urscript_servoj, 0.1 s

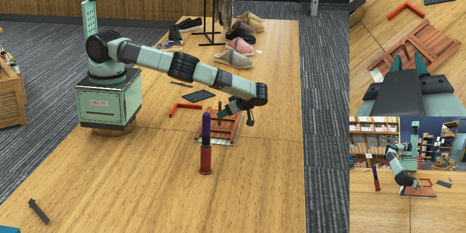R joints 23 91 60 58 -29 91 -125, 474 74 78, -65 43 -63, 56 83 0, 37. Camera 688 -1697 901, -21 88 -43, 97 23 -1
servoj([0.4099, 1.5946, 1.0417, 1.0176, -0.5089, 1.5859, -2.1903])
rq_move(154)

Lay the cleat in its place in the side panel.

servoj([0.3640, 1.6357, 1.0421, 0.9096, -0.4943, 1.6867, -2.2379])
